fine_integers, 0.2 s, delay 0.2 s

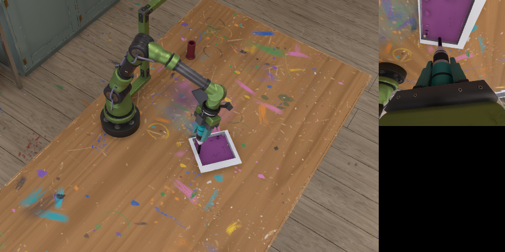R 370 46 169, -7 -25 -97, 95 -30 1, 40. Camera 841 -889 1657, -29 51 -81, 83 56 6
36992,4633,16915,23936,17502,-3121,4043

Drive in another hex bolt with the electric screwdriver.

37036,4637,17010,24047,17256,-3117,3121
